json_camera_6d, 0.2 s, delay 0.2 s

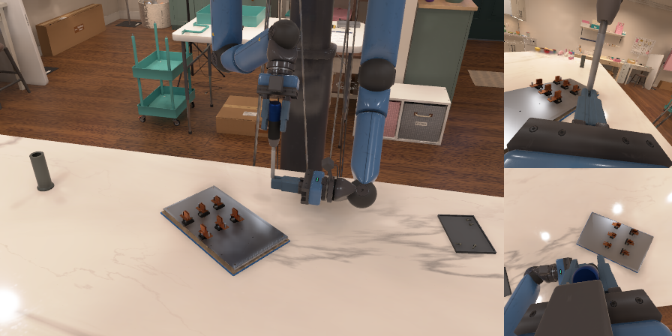R 53 -103 1100, -12 99 1, -97 -11 21, 35. L 64 38 1195, -97 -12 20, 23 -51 83, 3. Camera 747, 0 -85 -52
{"right": {"position": [0.053, -0.103, 1.100], "rotation": [-0.209, -0.018, -0.978, -0.971, -0.114, 0.210], "gripper": 0.035}, "left": {"position": [0.064, 0.038, 1.195], "rotation": [-0.002, -0.851, -0.525, 0.233, -0.511, 0.827], "gripper": 0.003}}

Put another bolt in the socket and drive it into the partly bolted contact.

{"right": {"position": [0.054, -0.104, 1.100], "rotation": [-0.209, -0.016, -0.978, -0.971, -0.116, 0.210], "gripper": 0.000}, "left": {"position": [0.064, 0.039, 1.195], "rotation": [-0.001, -0.851, -0.525, 0.232, -0.511, 0.828], "gripper": 0.014}}
